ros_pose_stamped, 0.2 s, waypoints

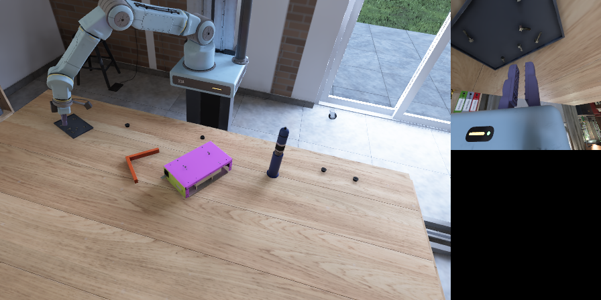R 579 -409 51, 15 -15 -98, 68 73 -1, 11. Base. Camera 1325 427 825, -71 -14 -69, -26 96 7
pose: {position: {x: 0.5787, y: -0.4093, z: 0.0507}, orientation: {x: 0.362, y: 0.926, z: -0.043, w: 0.099}}
gripper: {position: 0.0110}
base: {forward: 0.0000, left: 0.0000, turn_left: 0.000}

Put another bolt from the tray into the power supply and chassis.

pose: {position: {x: 0.5722, y: -0.4043, z: 0.0381}, orientation: {x: 0.350, y: 0.931, z: -0.042, w: 0.099}}
